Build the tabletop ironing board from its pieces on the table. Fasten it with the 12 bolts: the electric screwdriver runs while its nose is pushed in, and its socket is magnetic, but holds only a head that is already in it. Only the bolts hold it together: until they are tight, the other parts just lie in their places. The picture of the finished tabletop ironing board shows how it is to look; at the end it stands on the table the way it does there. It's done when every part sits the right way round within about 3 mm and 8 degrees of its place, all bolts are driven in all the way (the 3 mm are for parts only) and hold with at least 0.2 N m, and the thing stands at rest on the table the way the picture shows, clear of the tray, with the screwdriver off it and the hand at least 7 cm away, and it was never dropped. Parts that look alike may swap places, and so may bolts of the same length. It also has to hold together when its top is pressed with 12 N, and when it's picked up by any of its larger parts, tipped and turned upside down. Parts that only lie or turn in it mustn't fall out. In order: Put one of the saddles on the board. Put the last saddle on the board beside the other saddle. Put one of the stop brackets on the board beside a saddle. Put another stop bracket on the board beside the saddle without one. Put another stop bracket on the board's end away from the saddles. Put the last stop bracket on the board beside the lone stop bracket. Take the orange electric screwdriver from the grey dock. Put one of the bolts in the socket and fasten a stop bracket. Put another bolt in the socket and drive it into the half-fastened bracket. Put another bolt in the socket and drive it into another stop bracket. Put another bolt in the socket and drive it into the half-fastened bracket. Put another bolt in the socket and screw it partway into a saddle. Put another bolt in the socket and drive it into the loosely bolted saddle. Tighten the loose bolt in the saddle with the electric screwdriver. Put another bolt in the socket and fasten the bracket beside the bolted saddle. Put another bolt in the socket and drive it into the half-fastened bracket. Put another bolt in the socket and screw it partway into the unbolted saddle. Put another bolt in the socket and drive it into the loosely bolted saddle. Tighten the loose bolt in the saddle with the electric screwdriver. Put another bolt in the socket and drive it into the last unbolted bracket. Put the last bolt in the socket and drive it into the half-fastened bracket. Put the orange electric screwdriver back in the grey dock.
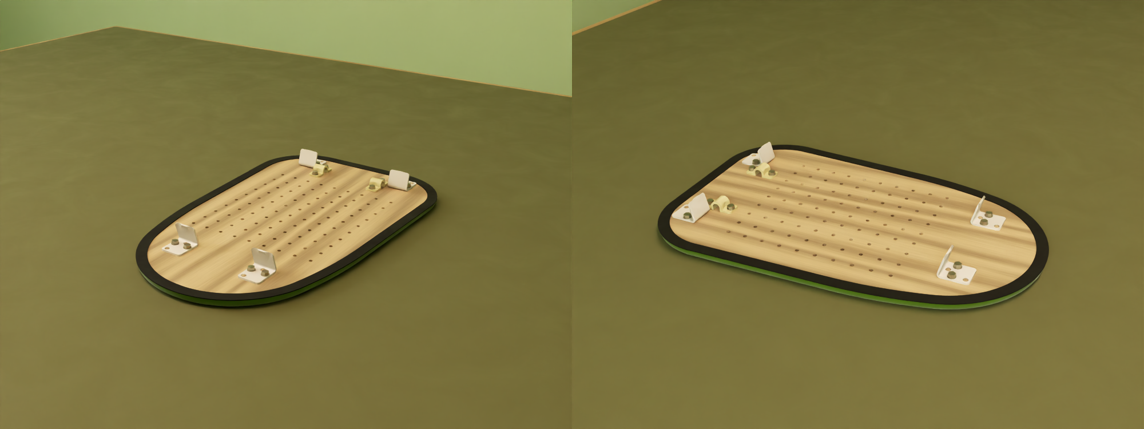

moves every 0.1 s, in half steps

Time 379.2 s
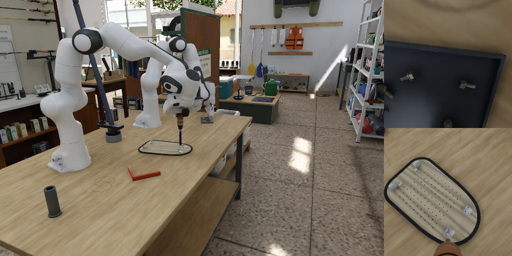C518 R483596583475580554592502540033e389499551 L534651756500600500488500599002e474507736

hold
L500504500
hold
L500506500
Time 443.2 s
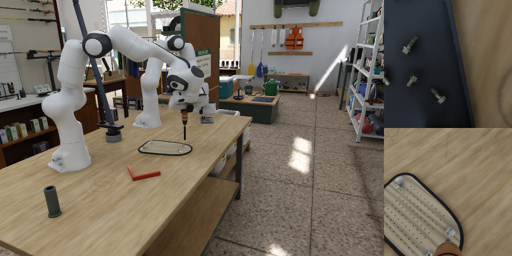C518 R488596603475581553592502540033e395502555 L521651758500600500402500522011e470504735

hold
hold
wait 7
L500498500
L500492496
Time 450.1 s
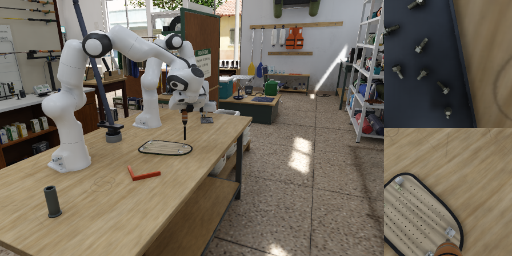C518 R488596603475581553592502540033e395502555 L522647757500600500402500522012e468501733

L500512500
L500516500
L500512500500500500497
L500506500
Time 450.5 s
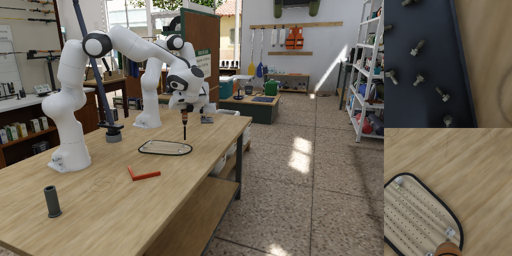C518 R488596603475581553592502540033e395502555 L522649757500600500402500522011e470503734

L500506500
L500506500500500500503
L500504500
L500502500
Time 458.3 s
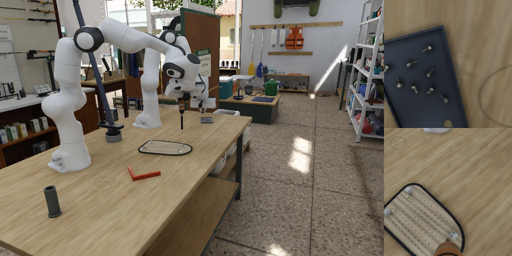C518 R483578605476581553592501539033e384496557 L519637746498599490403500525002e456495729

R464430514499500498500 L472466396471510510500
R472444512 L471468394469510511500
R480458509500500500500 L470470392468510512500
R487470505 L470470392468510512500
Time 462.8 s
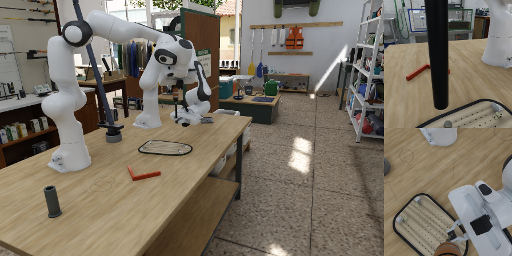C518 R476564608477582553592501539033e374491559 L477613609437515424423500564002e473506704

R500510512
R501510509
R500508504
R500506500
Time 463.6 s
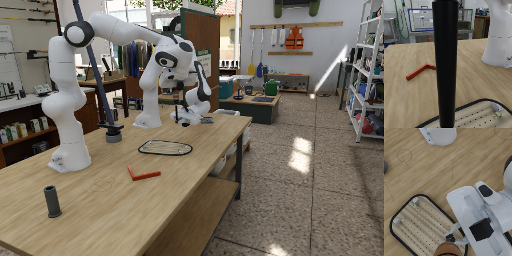C518 R476567610477582553592500539033e375492559 L477613609437515424423500564002e473506704

R499506498
hold
R497508499
R497510499
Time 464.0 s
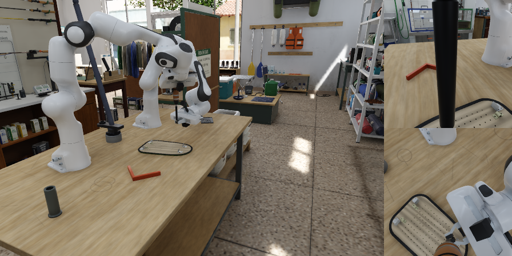C518 R476568610477581553592500539033e375492559 L477613609437515424423500564002e473506704

R497512499
R499512498
R499512498 L499496498494500506500
L499496498488500511500
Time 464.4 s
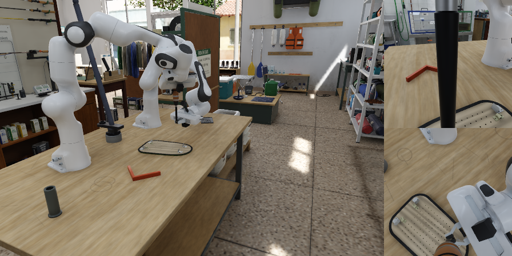C518 R476569610477581553592500539033e375492559 L477613609436511424423499564002e474506704

R500506500 L500498500485500513500
L500498500485500511500
R501502502 L497498499491498508500
R500496500
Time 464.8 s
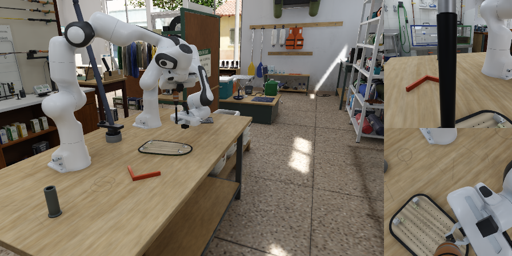C518 R476569610477581553592501539033e376492559 L476613609436501423423499564002e479511705

R500494500 L500496500498500501500
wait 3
R500500500
hold
hold
L500500500
L500500500500500500516
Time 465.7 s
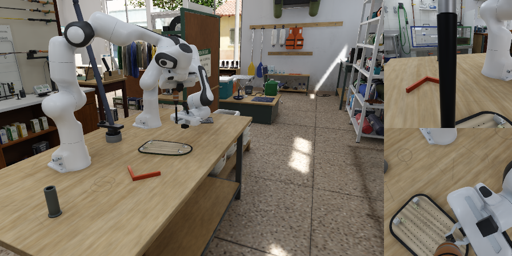C518 R476568610477581553592501539033e375492559 L476613609436500423423499564002e479511705

hold
hold
hold
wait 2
R500492500
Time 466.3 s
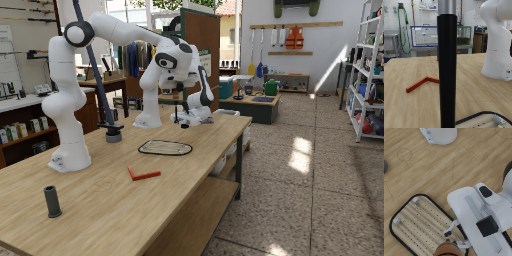C518 R476568610477582553592501539033e375492559 L476613609436500423423499564018e479511705

R500484500
R500478500
R500478500
R500484500
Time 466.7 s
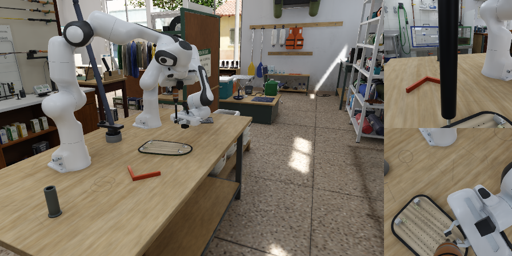C518 R476565610477582553592501539033e374491559 L476613609436500423423499564018e479511705

hold
hold
R500498500
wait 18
L502504503
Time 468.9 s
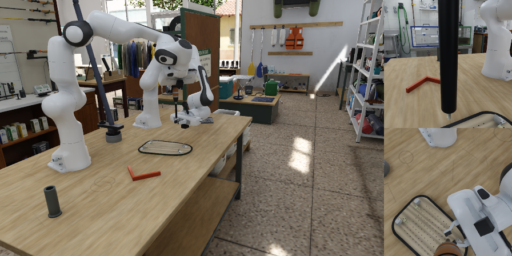C518 R476564610477582553592501539033e374491559 L476613609436500423423499564018e479511705

L509518511
L512534521505494497497
L500544523518482487509
R502502499 L482548522531472478500
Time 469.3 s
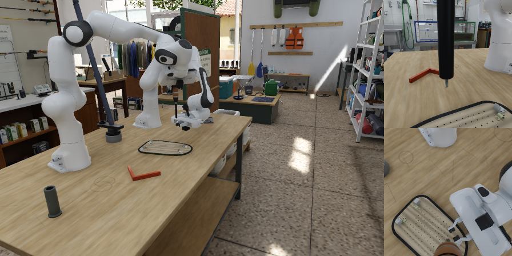C518 R476564610477582553592501539033e374491559 L478619612441507420419499559016e480511705

R510514497 L471550521541466474497
R518532494 L468550521546464476500
R527554491501500502500 L467548519548464479500
R535570489 L466548522549464481497
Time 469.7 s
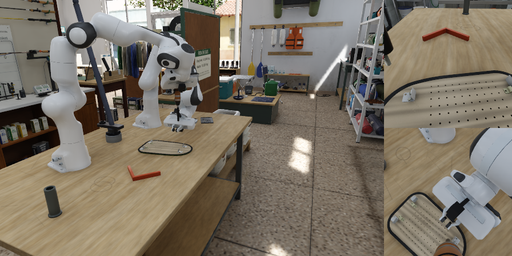C518 R479569609477581553592501539033e379493558 L473628616463536414408499539013e466502701

R537580488501500502500 L467552523549464485500
R535576489501498502500 L471552521546466487497
R531572489 L478550515533476493500
R524564493 L485544506520488498497
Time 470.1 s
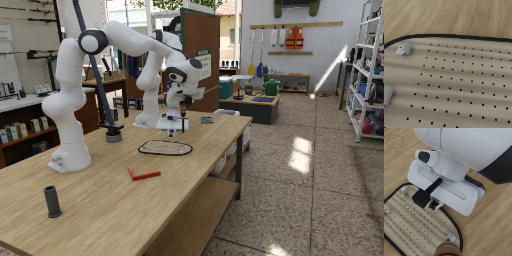C518 R487587607474581553591502540033e392500556 L466640621490567426401500513003e461501693

R516556495 L495536503
R508548498 L498526501
R503536498 L500518500
R501526502 L499512498
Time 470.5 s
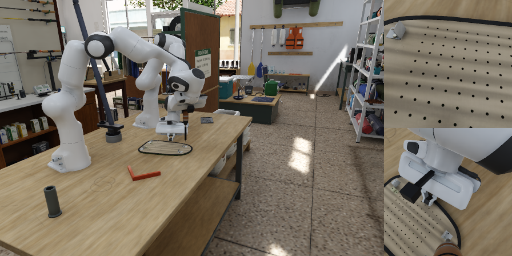C518 R489598606475581554592502540033e397503556 L465646621491569429401499511000e466505690

R500512500
L500504500
hold
L500504500
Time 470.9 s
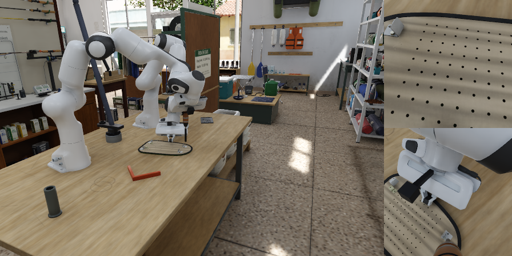C518 R489600606475581553592502540033e397504556 L465647621491570429401499511000e467506689

L500504500
hold
L501504502
L500506500
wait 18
R500500504
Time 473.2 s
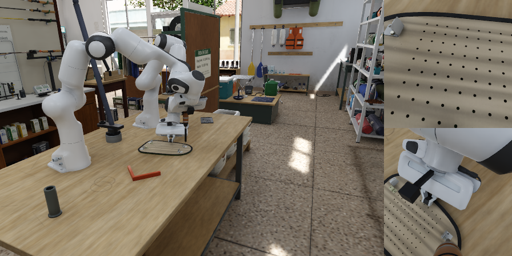C518 R489600606475581553592502540033e397504556 L465648621491569428401499511000e467507689

R498504513
R497508515 L499508503
R497512511
R500514504 L499510503
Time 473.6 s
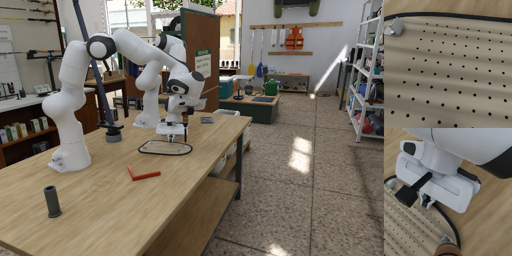C518 R489601608475581553592502540033e398504556 L465648621491569428401500511000e467506689

R499516503
R498514501
R497510499
R498504501 Le512510500
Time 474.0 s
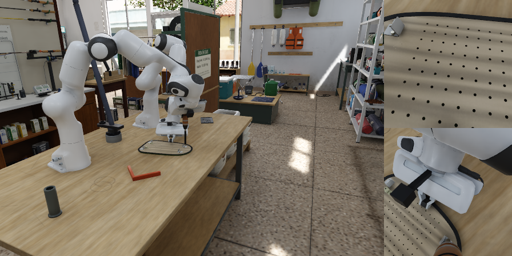C518 R488604609475581553592502540033e399505557 L465648621491569428401500511000e467507689

hold
hold
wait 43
R499500498
R497500499
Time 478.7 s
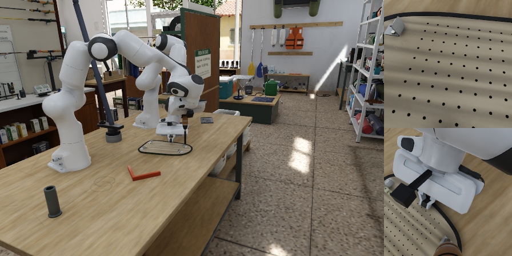C518 R488605609475581553592502540033e399505557 L466648621492569428401500511000e468507690

R498502501
R498502501
R498504501
R500504500
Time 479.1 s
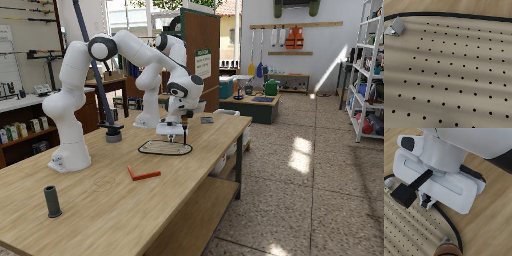C518 R488605609475581553592502540033e399505557 L466648621492569428401500511000e468507690

hold
R502502499
hold
hold
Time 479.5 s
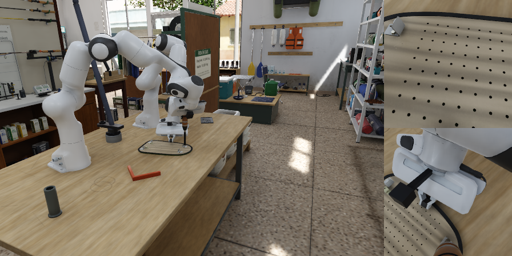C518 R488606609475581553592502540033e400506557 L466648621492569428401500511000e468507690

hold
hold
hold
hold
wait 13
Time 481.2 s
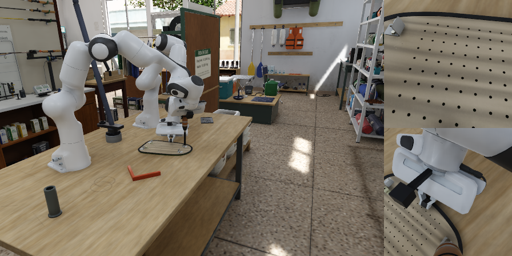C518 R488606609475581553592502540033e400506557 L466648621492569428401500511000e468507690

hold
hold
hold
hold
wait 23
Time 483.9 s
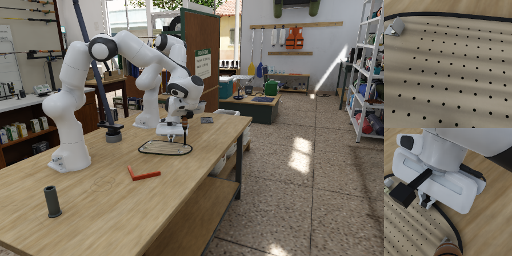C518 R488606609475581553592502540033e400506557 L466648621492569428401500511000e468507690

hold
R499500498
hold
R500502500
R502502499
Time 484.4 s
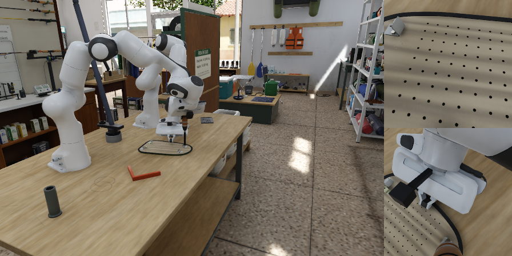C518 R488606609475581554592502540033e400506557 L466648621492569428401500511000e468507690

R500504500
R500506500
R500506500
hold
R500506500
R498506501
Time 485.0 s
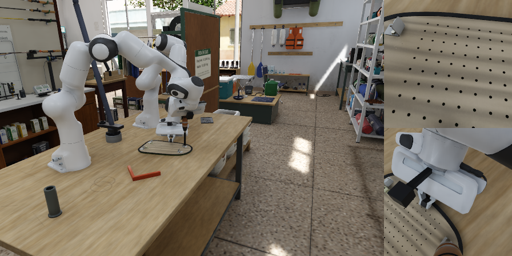C518 R488607609475581553592502540033e400506557 L466648621492569428401500511000e468507690

hold
R497506499
R499508498
R501508497
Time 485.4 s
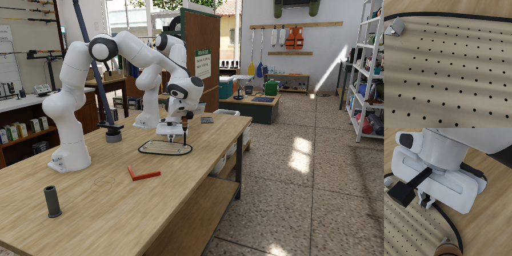C518 R488607609475581554592502540033e400506557 L466648621492569428401500511000e468507690

R502508499
R501508502
R499508503
R498508501
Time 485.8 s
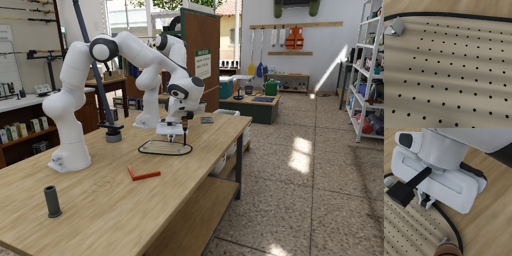C518 R488608609474581553592503540033e400506557 L466648621492569428401500511000e468507690

R497508499
R499508498
hold
hold
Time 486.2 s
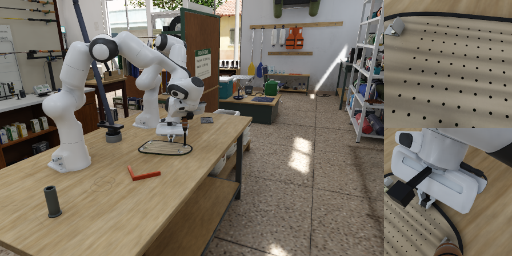C518 R488608609474581553592502540033e400506557 L466648621492569428401500511000e468507690

hold
hold
hold
R500508500
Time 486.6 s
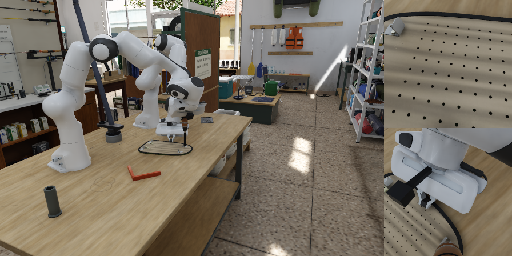C518 R488608609474581553592502540033e400506557 L466648621492569428401500511000e468507690

hold
R499508498
hold
R500508500
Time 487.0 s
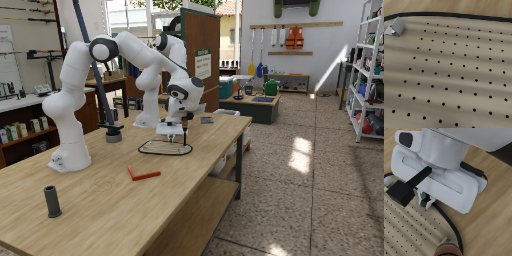C518 R488608609475580554592502540033e400506556 L466648621492569428401500511000e468507690

hold
R498508501
hold
hold
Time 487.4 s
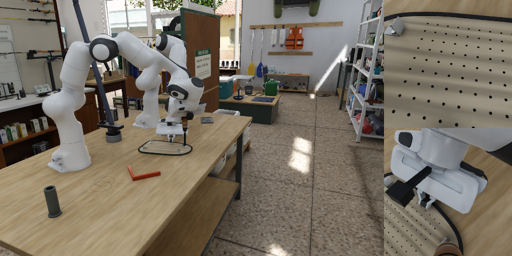C518 R488608609475581553592502540033e400506557 L466648621492569428401500511000e468507690

R500508500
hold
hold
hold
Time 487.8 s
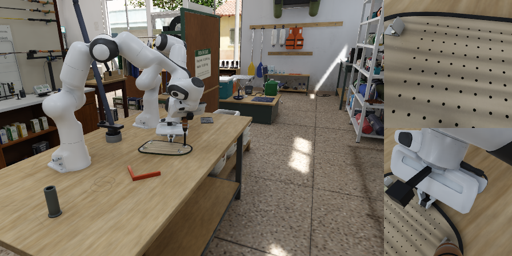C518 R488608609474581553592503540033e401507557 L466648621492569428401500511000e468507690

hold
hold
hold
hold
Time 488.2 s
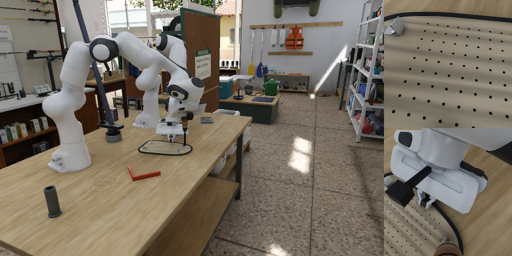C518 R488608609474581553592503540033e401507557 L466648621492569428401500511000e468507690

hold
hold
hold
hold
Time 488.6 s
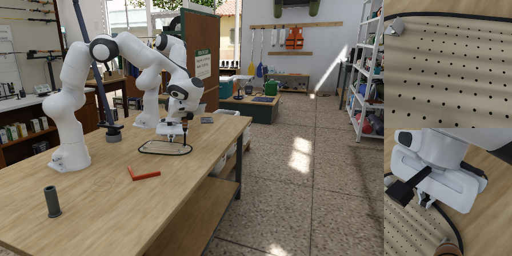C518 R488608609474581553591503540033e401507557 L466648621492569428401500511000e468507690

hold
hold
hold
hold
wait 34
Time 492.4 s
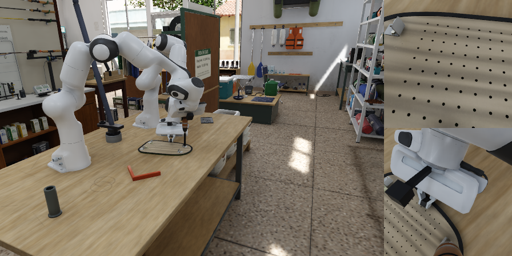C518 R488608609474581553592503540033e401507557 L466648621492569428401500511000e468507690

hold
hold
hold
hold
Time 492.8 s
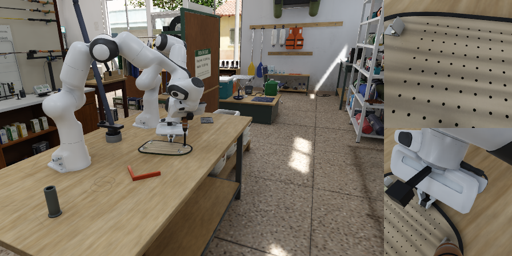C518 R488608609474581553592503540033e401507557 L466648621492569428401500511000e468507690

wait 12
R500504500
R500496500
R500486500
R500478500
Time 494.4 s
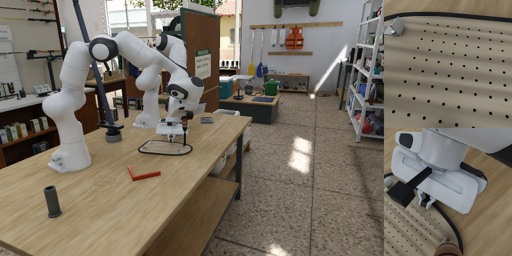C518 R488607609475581554592502540033e400506557 L466648621492569428401500511000e468507690

R502464499
R504454495
R507452492 L498504501
R508460486 L498492504
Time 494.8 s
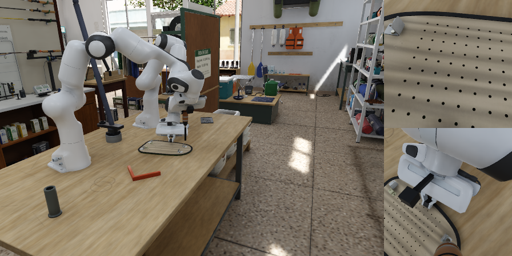C518 R489598608475581553592502540033e397503557 L465648622491569429401499511000e468507690

R506474487 L500472512
R504486491 L508450530
L525446548502502499514
R500500500 L550454559504504500511
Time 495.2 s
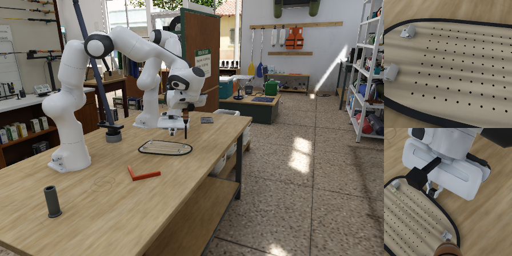C518 R489595606475581553592502540033e396503556 L468639627491570429401500512000e459499696

L573468562506506499500
L587478563508510498500
L592486563508510498500
L590488564510512497500
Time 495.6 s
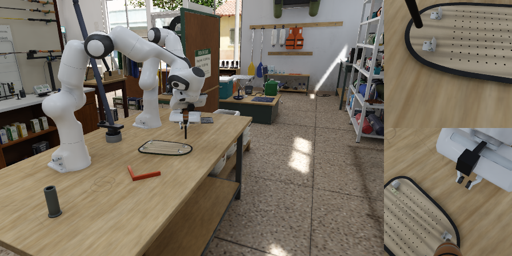C518 R489595607475581553592502540033e396503556 L485634641487573433402499518014e454494704

L585490571512514497509
L581492576514514496500
L578494579513516495497
L574496580515518494500
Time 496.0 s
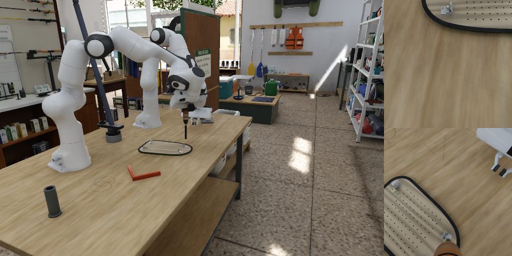C518 R489595607475581553592502540033e396503556 L505632659481580443405499531010e455494709

L570498584517520493500
L564500587518522492500
L560502595519524489500
L556504597519526489500
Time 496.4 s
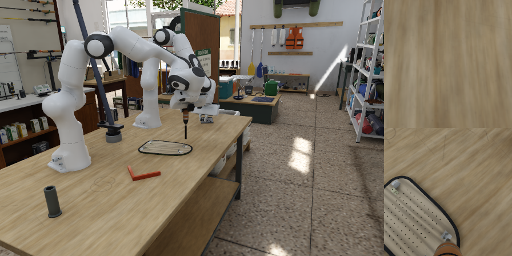C518 R489595607475581553592502540033e396503556 L518632679478588458412500547010e458495714

L553506599521528488504
L545508601522530485500
L538508603522532483500
L533510606521532481497
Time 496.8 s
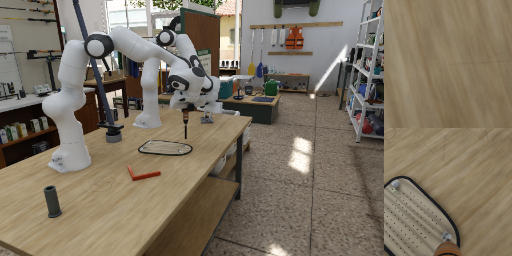C518 R489595607475581553592502540033e396503556 L527633701480595477425500566014e461496718

L530510608522534478500
L524512609521536476500
L520516602519536477500e507504524
L515522590517532477500
